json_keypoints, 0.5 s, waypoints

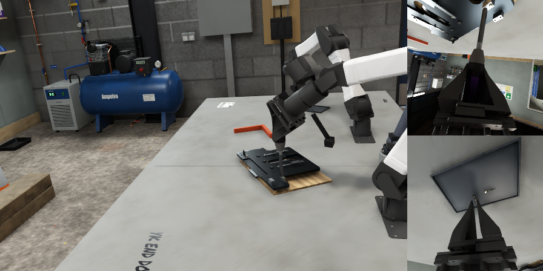R 265 -661 25, 0 0 -100, -80 61 0, 9. L 345 152 156, 70 -37 -61, 46 89 0, 30. Camera 276 1222 540, 25 -91 -32, -97 -23 -10
{"right": {"points": [265.5, -661.1, 145.1, 276.9, -669.7, 25.1, 254.0, -652.3, 25.1]}, "left": {"points": [260.4, 195.6, 229.6, 356.2, 173.7, 156.4, 333.2, 129.6, 156.4]}}

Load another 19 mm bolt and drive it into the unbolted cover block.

{"right": {"points": [266.8, -660.1, 139.9, 279.4, -666.6, 19.9, 255.1, -651.1, 20.0]}, "left": {"points": [261.2, 196.2, 229.6, 354.2, 169.7, 155.7, 335.5, 134.3, 155.7]}}
